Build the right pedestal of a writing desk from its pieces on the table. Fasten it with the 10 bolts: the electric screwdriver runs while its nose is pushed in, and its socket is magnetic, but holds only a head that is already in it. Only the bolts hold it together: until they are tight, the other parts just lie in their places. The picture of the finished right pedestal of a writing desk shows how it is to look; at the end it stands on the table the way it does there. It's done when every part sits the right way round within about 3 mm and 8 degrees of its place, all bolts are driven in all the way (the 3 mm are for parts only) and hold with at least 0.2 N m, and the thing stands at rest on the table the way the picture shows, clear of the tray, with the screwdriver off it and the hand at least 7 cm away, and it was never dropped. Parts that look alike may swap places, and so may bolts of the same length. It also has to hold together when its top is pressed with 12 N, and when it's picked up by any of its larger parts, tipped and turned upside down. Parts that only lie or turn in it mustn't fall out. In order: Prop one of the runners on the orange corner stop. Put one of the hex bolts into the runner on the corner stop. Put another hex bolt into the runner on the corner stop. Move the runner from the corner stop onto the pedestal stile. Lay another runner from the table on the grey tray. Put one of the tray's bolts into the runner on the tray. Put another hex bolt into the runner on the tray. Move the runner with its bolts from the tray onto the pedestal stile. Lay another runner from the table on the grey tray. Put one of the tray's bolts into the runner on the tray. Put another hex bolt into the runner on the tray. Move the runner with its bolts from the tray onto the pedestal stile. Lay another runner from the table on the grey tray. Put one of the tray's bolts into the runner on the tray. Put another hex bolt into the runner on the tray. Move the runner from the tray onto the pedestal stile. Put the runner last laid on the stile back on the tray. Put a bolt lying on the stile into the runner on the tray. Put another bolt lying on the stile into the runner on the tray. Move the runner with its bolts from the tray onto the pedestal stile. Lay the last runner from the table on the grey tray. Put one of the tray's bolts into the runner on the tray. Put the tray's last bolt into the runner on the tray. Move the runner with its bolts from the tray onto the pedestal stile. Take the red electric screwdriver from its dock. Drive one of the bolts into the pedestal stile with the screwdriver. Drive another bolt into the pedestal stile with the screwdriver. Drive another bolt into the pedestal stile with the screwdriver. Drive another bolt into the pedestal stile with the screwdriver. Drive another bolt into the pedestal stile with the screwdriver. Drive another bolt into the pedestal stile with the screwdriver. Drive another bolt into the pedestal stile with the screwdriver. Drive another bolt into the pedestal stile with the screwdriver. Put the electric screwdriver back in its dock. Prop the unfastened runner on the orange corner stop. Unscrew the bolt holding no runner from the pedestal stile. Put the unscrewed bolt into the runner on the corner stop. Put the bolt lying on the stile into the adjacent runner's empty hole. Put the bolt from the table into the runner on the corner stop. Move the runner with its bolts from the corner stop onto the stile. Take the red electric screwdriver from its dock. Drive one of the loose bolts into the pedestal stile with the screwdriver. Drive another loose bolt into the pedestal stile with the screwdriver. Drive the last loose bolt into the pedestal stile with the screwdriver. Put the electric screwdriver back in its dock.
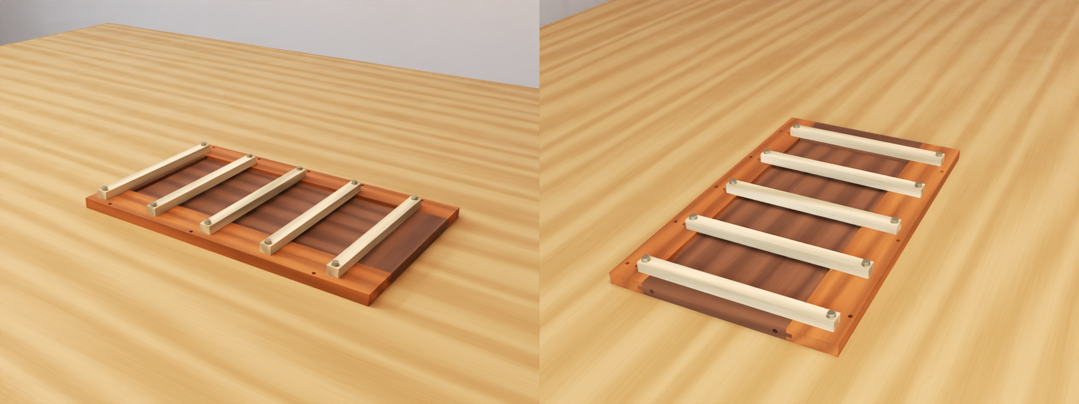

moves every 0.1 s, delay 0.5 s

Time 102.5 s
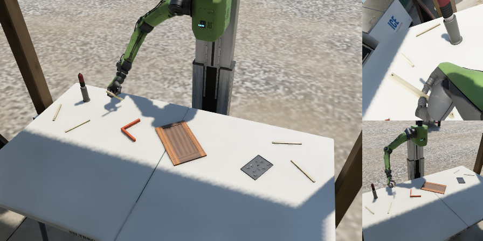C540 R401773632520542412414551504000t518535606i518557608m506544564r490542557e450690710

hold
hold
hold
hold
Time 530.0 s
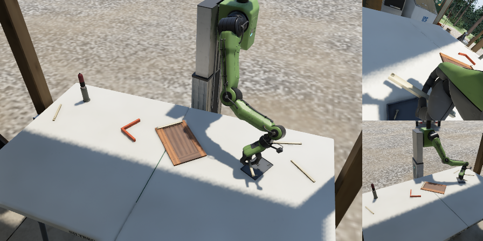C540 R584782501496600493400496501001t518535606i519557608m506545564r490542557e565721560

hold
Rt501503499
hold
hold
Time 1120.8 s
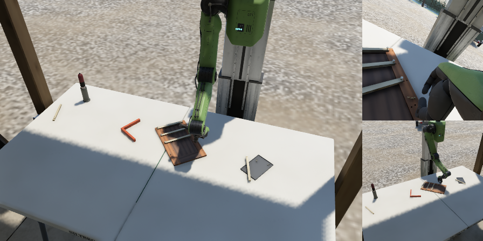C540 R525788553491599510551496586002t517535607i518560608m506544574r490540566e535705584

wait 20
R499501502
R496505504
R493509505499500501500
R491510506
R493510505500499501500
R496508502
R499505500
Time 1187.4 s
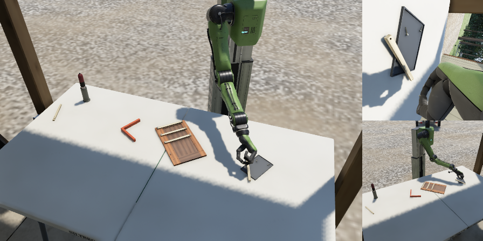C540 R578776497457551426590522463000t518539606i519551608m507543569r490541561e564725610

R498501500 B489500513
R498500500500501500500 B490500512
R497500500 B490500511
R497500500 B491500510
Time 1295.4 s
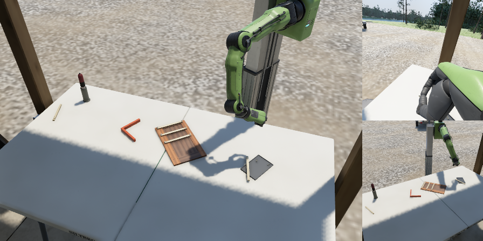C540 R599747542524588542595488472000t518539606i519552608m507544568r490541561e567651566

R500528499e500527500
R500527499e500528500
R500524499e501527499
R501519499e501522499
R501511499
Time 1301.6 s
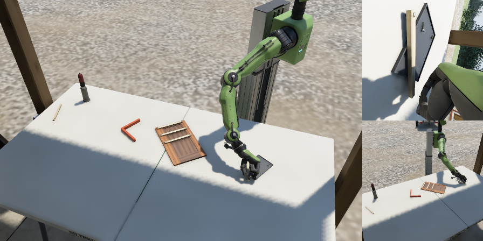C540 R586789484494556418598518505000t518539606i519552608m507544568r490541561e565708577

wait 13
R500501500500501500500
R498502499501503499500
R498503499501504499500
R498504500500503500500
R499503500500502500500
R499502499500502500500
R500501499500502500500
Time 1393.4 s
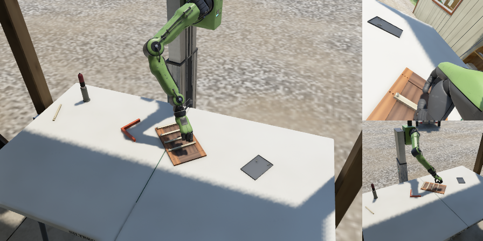C540 R514780547503600497535497407008t517531606i518563608m506543574r490540566e468676603

R540487521500499493500
R538485521501499493500
R537482521501499493500
R536479520501499493500
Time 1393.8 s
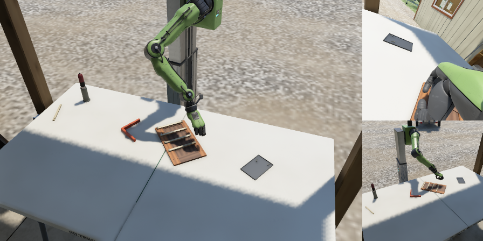C540 R533777555513599499536494407008t517531606i518563608m506543574r490540566e469680604

R535477520501499493500
R533476520500499493500
R531476520500498493500
R527476519500498493500
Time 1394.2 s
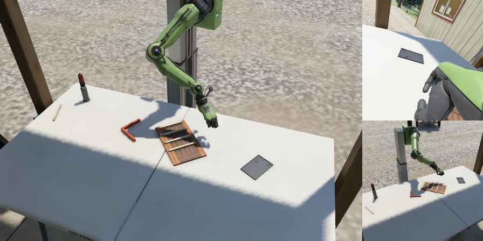C540 R550770565523597500536491407008t517531606i518563608m506543574r490540566e470685607

R523478517500499494500
R516483513500500496500
R510488508500500497500
R504494504
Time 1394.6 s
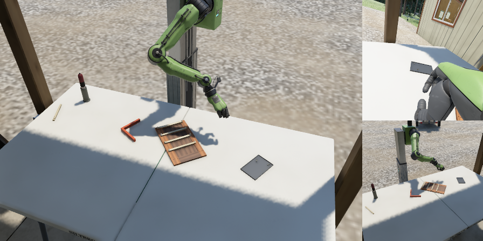C540 R565760573533595500537488408008t517531606i518563608m506543574r490540566e471689608

hold
hold
hold
hold
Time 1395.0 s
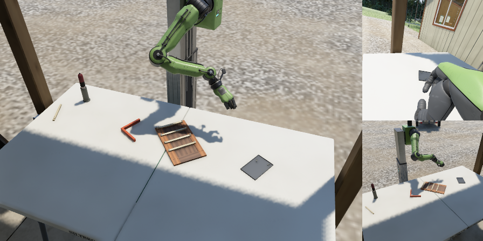C540 R573752579538592501537486408008t517531606i518563608m506543574r490540566e472692609

R500499500
R500493500e500492501
R500485500e500484501
R500478501e500478502
R500473501500500500500e500474502
R500471500e500471502
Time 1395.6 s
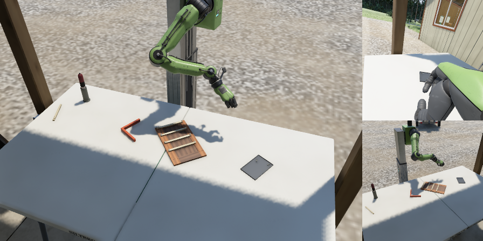C540 R573751579539592501537486408008t517531606i518563608m506543574r490540566e472691609

R500472500e500471504
R500475500e500474506
R499480500e500479508
R499487500e500487509
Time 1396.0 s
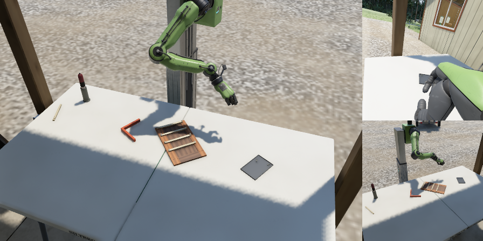C540 R573744579539592501537486408008t517531606i518563608m506543574r490540566e472682608

R500495500
hold
hold
hold
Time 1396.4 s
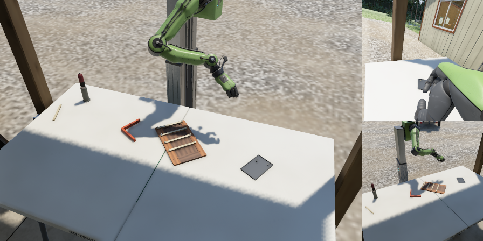C540 R573732580539592501537486408008t517531606i518563608m506543574r490540566e472671608

hold
hold
B495500500
B483500500
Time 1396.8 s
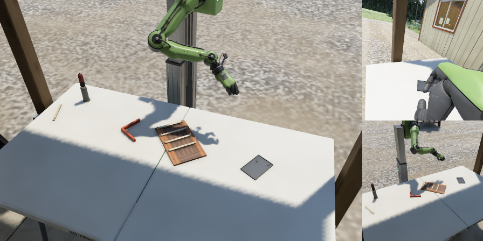C540 R573730580539592501537486408008t517531606i518563608m506543574r490540566e472670610

B468500500
B455500500
B448500499
R497498501 B447500499
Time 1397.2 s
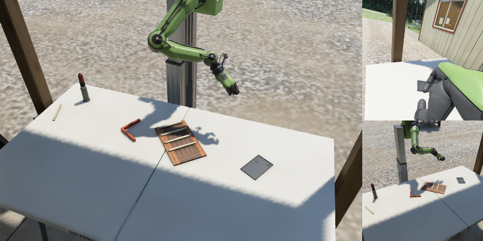C540 R573730580539592501537486408008t517531606i518563608m506543574r490540566e472670610

B452500499
R503501499 B462500500
B477500500
R503501499
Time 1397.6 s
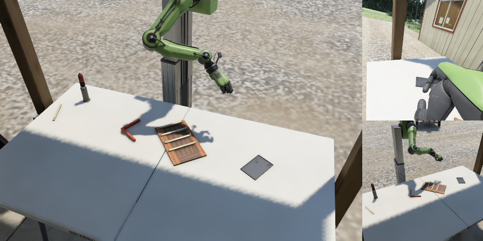C540 R560730587539592501537486408008t517531606i518563608m506543574r490540566e456670618

R503501498 B500500496
R501502496 B501500490
R495501496501501501500 B501500484
R489499497501503501500 B500500478
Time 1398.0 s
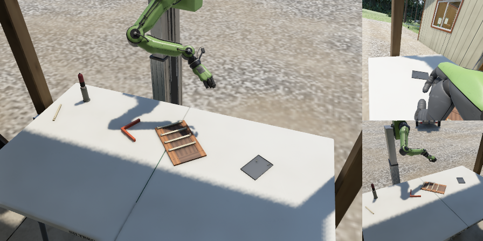C540 R542730596539592501537485408008t517531606i518563608m506543574r490540566e442670627

R489499497501503501500 B500500472
R492500497501503501500 B500500467
R494501496501503501500 B500500462
R494501497501502501500 B500500456
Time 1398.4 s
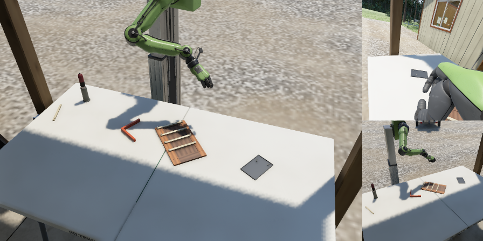C540 R540731595538592501535486407008t517531606i518563608m506543574r490540566e439668627

R492500498501502501500 B500500451
R491500498501503501500 B500500447
R493500499501503501500 B500500443
R494501499501502501500 B500500438
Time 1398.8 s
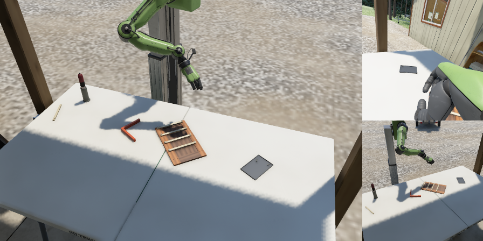C540 R524730591537593498522489403008t517531606i518563608m506543574r490540566e429663630

R494501499501502501500 B500500434
R494501500501502501500 B500500431
R495501500501502501500 B500500428
R496500501500502501500 B500500425
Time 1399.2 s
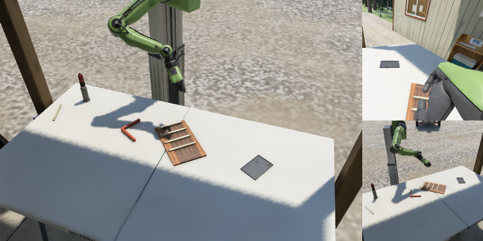C540 R500731587534594493504491400008t517531606i518563608m506543574r490540566e415659639

R497501501500502501500 B500500422
R501504503500502501500 B500500420
R504506504500502501500 B500500418
R504504504 B500500416
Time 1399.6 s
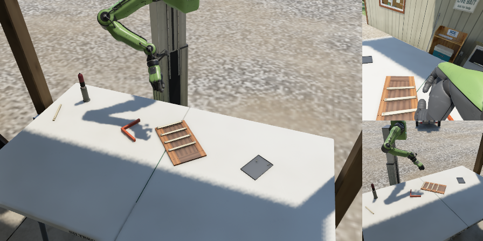C540 R471731590531594487481493402008t517531606i518563608m506543574r490540566e399656657

R503503503500501500500 B500500415
R503503502 B500500414
B500500414
R501500500500500500500 B500500415
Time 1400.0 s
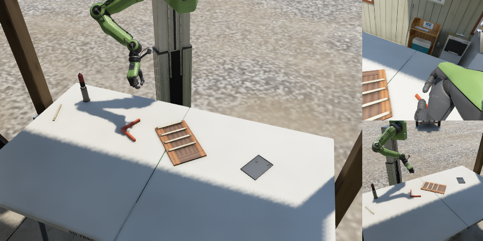C540 R440733602525595480455493411008t517531606i518563608m506543574r490540566e388661686

B500500415
B500500416
R500499500 B500500417
R498498499 B500500420
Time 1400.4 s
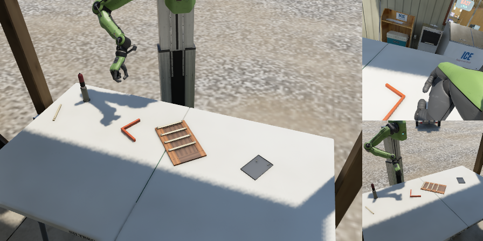C540 R413734622519595474433493426008t517531606i518563608m506543574r490540566e385664718

R497497498500499500500 B500500422
R497496498 B500500424
R497495499500499500500 B500500427
R497495499500499500500 B500500430
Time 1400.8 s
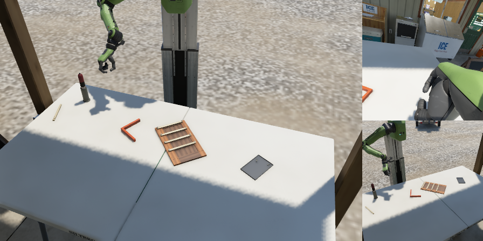C540 R390734647512595470416493445008t517531606i518563608m506543574r490540566e388664747

R498496499499498500500 B500500434
R500497497499498500500 B500500438
R501498495499498500500 B500500442
R502498494499498501500 B500500447
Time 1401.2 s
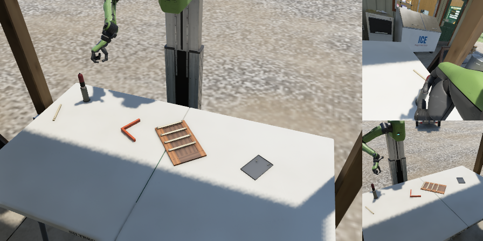C540 R375733674504595468406493466008t517531606i518563608m506543574r490540566e394660771

R502499494499497501500 B500500451
R503499493499497501500 B500500456
R502499493499498501500 B500500461
R502499492499498501500 B500500467
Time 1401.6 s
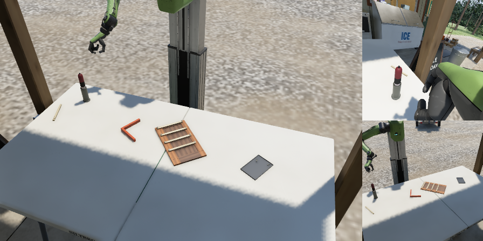C540 R367731699499594466402492482008t517531606i518563608m506543574r490540566e403657790

R502499492499497501500 B500500473
R502499491499497502500 B500500478
R502499491499497502500 B500500484
R502500491 B500500490
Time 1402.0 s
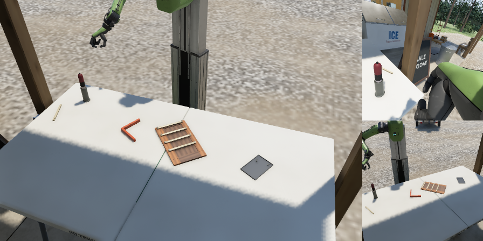C540 R366731716494594465401491493008t517531606i518563608m506543574r490540566e415660802

R502500491499498502500 B500500495
R502500491499497502500 B505500499
R501499493 B515500500
R499500494 B528500500
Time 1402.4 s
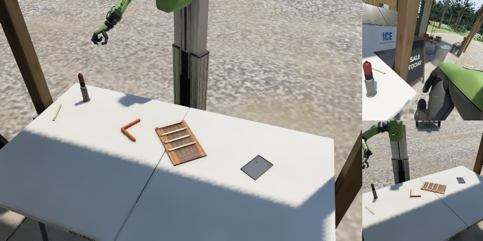C540 R367730723491593464401489497008t517531606i518563608m506543574r490540566e424664807

R498502494500499500500 B540500500
B550500500
R498501498 B557500500
B562500500
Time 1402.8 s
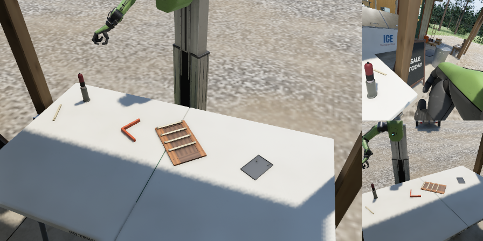C540 R367730720489592463401486494008t517531606i518563608m506543574r490540566e426669804

B564500499
B563500499
R500500500 B559500499
B552500499
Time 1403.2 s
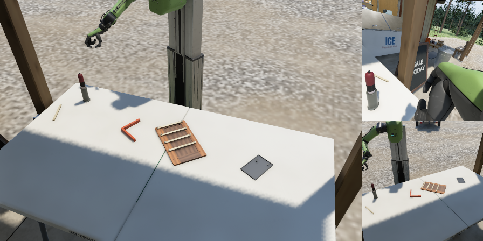C540 R356730708489592462401485494008t517531606i518563608m506543574r490540566e416670794

B544500499
B533500500
B521500500
hold
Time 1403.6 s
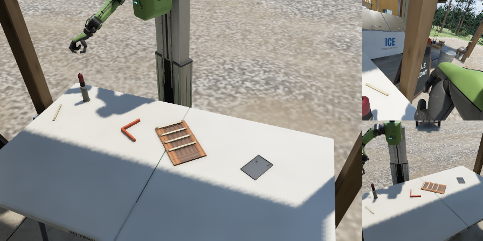C540 R333730688489592462401486494008t517531606i518563608m506543574r490540566e391670772

R502499500 B501500505
R503499497500499501500 B499500513
R503499491499498502500 B500500522
R502500485499498502500 B500500531
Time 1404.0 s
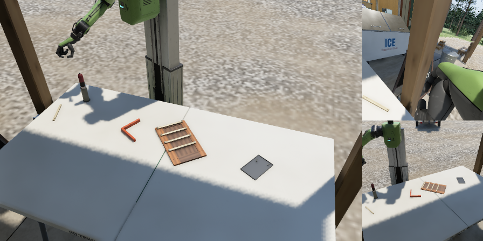C540 R319730676489592463401486494008t517531606i518563608m506543574r490540566e380669762

R502501483500498502500 B500500539
R504502483500497503500 B500500547
R506501484 B500500554
R506500485500498502500 B500500560
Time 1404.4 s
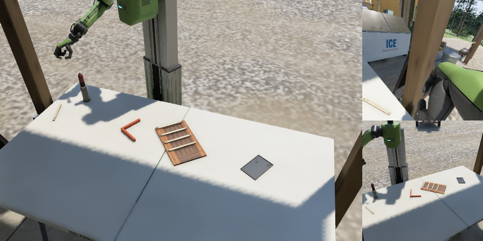C540 R320730672489592462402484491008t517531606i518563608m506543574r490540566e379673758

R506501485500498502500 B500500566
R506501486 B500500571
R506501488501499501500 B500500576
R506500490 B500500579
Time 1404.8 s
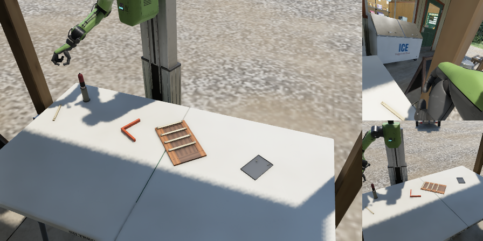C540 R323731649492591460405481475008t517531606i518563608m506543574r490540566e376683742

R505500492500499501500 B500500580
R504501495 B500500581
R503501497 B500500582
B500500581
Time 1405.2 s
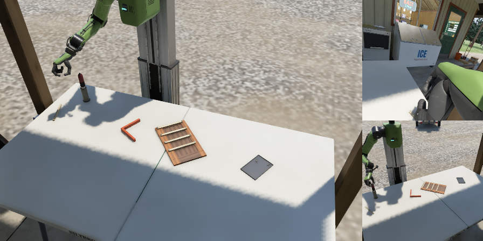C540 R335731618500591459413479455008t517531606i518563608m506543574r490540566e371690720

B500500579
R499499502 B500500576
R496499504 B500500573
R494499505 B500500568
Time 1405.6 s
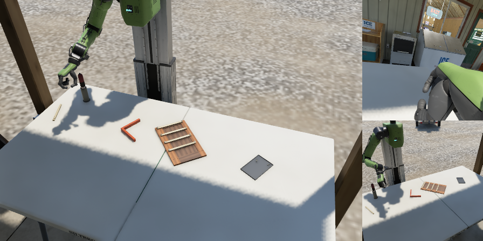C540 R355731589509591460428478434008t517531606i518563608m506543574r490540566e366694697

R492500505500501499500 B500500562
R489499506 B500500555
R487499506501502499500 B500500548
R486498506501502498500 B500500541
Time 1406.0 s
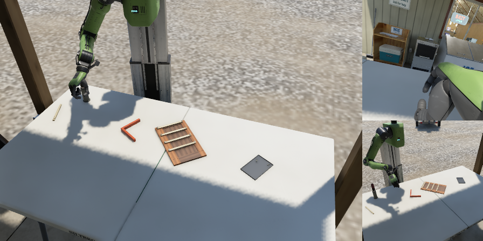C540 R379731569518591463446478419008t517531606i518563608m506543574r490540566e362693677

R486498505501502498500 B500500533
R485499505502502499500 B500500524
R484499505502502499500 B500500515
R484499504502502499500 B500500507
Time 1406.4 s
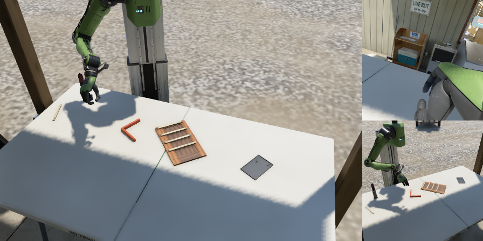C540 R395731559525591467460479411008t517531606i518563608m506543574r490540566e357687662

R485499504502503500500
R488499503502503500500
R493500502
hold
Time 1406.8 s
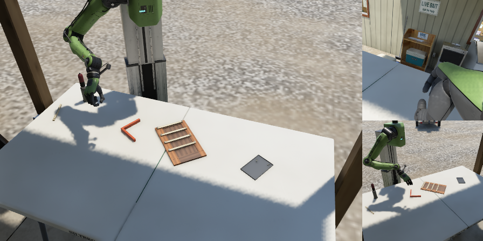C540 R399730556529591471465482408008t517531606i518563608m506543574r490540566e351680654

R499500501500500500500
hold
hold
hold
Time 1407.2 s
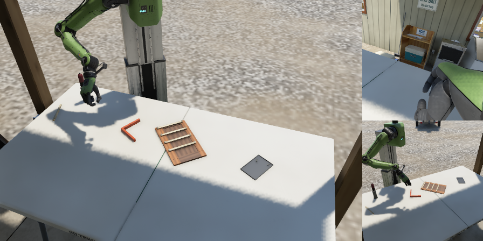C540 R394730557529592473462485409008t517531606i518563608m506543574r490540566e344670650

hold
hold
hold
hold
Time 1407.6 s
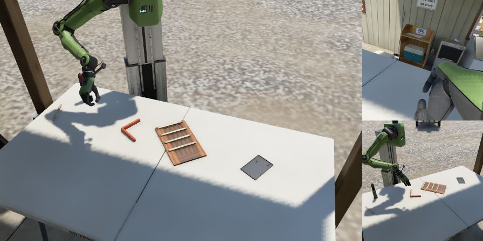C540 R394730558529592474462486408008t517531606i518563608m506543574r490540566e343669649

R496503503501501501500
R489508506503502502500
R481514510505503504500
R474519514507505505500
R469522519508507505500
R466524522509509505500
R465525524508510505500
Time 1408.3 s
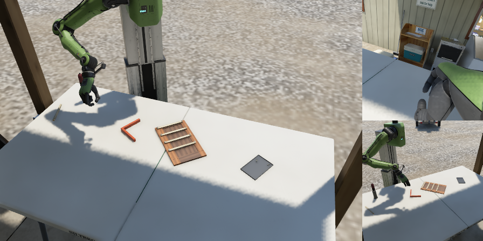C540 R391732559527593475461487409008t517531606i518563608m506543574r490540566e342668650

R465525525508510504500
R466524525507510503500
R466524524506511503500
R465524525506512503500
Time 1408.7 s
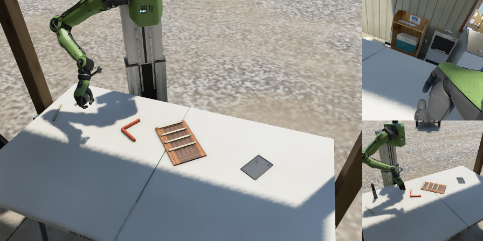C540 R378741567518597484453494412008t517531606i518563608m506543574r490540566e340664651

R464525527505513502500
R464524527504513501500
R464522528504514501500
R464522527503515502500
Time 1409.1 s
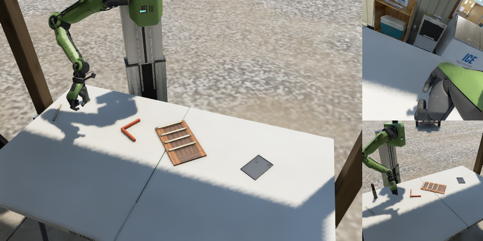C540 R362752578512599492440501420008t517531606i518563608m506543574r490540566e339662654

R465522526502515502500
R466523527502515502500
R466524529502516502500
R466524529501517502500
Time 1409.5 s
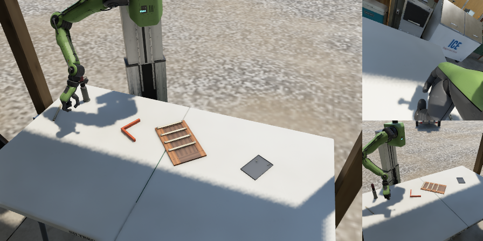C540 R346763590509600496425504434008t517531606i518563608m506543574r490540566e340662659

R467523529501517503500
R468522528501517504500
R467522527501518504500
R470519525500517504500
